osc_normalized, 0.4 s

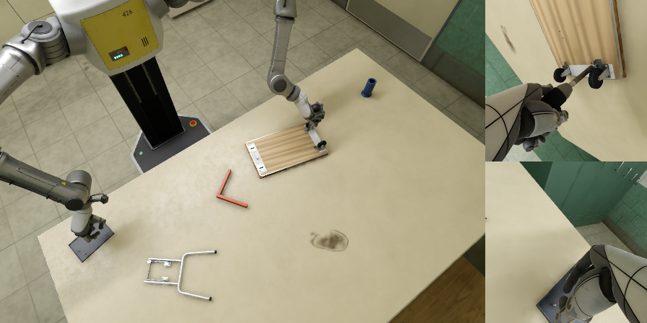R 542 -446 815, 2 12 -99, 50 -86 -9, 0, tips 18 39 122, 19 62 123, 7 47 80, -11 43 71. L 648 538 907, 25 92 -30, -78 37 51, 0, tips 25 -82 120, 25 -82 98, 6 -50 85, -12 -38 75. Base. Camera 1122 -135 1894, -41 23 -88, 57 82 -5

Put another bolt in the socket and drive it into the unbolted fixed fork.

[0.000, 0.000, 0.000, 0.000, 0.000, 0.000, 1.00, 0.000, 0.000, 0.000, 0.000, 0.000, 0.000, 0.000, 0.000, 0.000, 0.000, 0.000, 0.000, -0.011, 0.009, 0.003, 0.000, 0.000, 0.000, 1.00, 0.000, 0.000, 0.000, 0.000, 0.000, 0.000, 0.000, 0.000, 0.000, 0.000, 0.000, 0.000, 0.000, 0.000, 0.000]
